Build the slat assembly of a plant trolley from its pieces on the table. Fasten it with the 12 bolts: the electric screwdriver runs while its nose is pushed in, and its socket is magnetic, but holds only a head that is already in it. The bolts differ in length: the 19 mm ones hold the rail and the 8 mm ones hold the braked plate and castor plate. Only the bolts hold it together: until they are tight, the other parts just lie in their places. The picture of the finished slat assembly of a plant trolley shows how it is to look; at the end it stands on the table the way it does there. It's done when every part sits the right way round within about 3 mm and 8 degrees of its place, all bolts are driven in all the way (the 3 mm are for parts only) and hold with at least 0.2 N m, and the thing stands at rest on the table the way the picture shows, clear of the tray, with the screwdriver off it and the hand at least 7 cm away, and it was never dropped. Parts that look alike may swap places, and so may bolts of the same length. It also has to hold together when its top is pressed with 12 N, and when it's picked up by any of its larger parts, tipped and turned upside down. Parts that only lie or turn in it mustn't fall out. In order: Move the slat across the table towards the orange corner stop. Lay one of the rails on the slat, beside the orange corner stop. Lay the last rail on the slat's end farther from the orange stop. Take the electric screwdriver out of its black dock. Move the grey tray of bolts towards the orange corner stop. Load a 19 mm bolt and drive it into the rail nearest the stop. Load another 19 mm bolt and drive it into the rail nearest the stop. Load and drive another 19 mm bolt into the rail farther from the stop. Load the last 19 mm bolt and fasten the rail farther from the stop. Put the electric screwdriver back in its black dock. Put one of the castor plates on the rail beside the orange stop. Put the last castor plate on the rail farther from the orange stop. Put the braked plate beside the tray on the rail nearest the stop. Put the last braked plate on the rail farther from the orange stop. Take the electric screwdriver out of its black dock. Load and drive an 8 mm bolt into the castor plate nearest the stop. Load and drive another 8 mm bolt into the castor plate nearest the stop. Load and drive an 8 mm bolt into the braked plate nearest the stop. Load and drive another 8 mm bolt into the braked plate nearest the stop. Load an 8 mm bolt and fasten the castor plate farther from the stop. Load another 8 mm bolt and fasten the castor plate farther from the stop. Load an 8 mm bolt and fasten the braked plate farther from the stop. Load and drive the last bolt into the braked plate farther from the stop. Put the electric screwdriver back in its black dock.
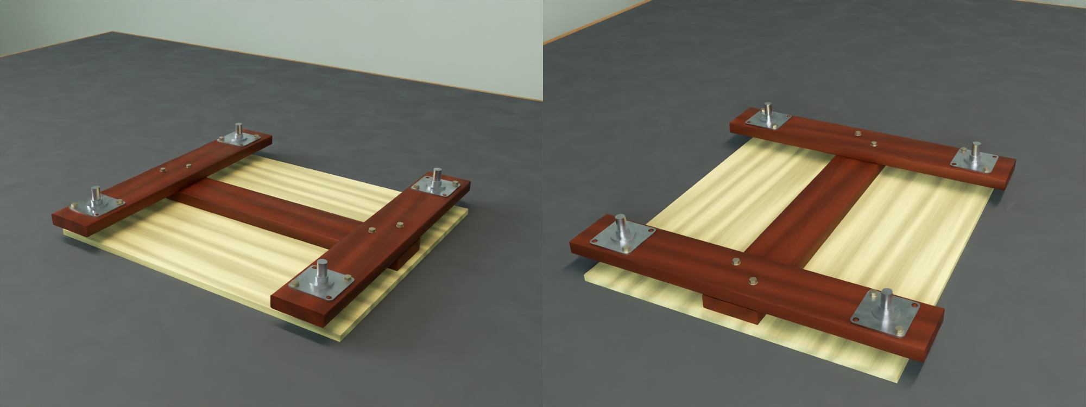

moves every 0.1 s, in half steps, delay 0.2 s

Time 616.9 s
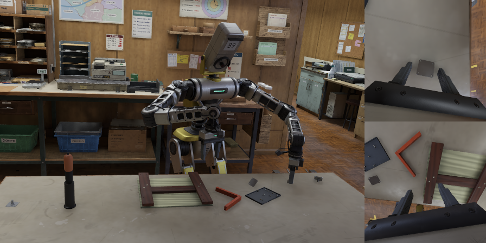C516 R540644611501600500414501449065e471604629 L651684651500600499533500594063e658613721

hold
L500498500500500500490
L500498500500500500490
L500500500500500500490
L500500500
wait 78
R502500501500500500497
R509498501503500495507 L500492500
R519496504508500488492 L499480502
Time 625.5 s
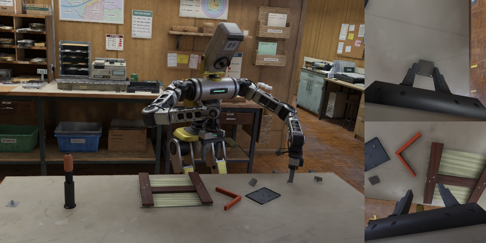C516 R540644611501600500414501449065e471604629 L651684651500600500533500594039e658613721

R536496508512500479500 L494462501497504501500
R554496513517500468490 L491450499493508500500
R570492514524500458500 L481446492484516499500
R580488514530500453489 L468450483475528498500
